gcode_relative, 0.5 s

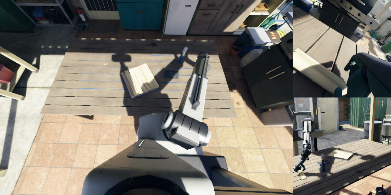R 684 -400 12, 10 5 -99, -18 -98 -7, 25, tips 16 17 106, 16 79 105, 6 36 87, -8 31 78, -18 32 70. Base. Camera 10 172 884, 36 1 -93, 3 -100 0

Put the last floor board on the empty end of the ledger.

G91 G1 X-6.1 Y12.6 Z-4.6 A-2.6 B-15.5 C-1.0 S24.8
